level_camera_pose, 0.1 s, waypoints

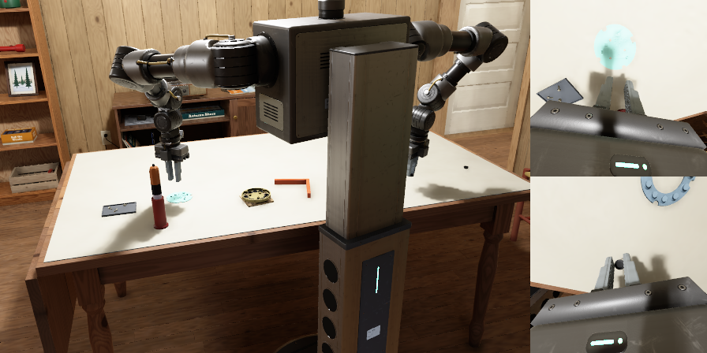R 505 681 1617, -6 99 13, 74 -5 67, 17. L -334 652 1547, 0 100 0, 90 0 -43, 21. Base. Camera 1509, -1 39 92, 100 3 0
R626670654494599513574495567017 L416663637500600500590500457021 B500500500

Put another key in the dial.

R606670653492599507556499583012 B500500501
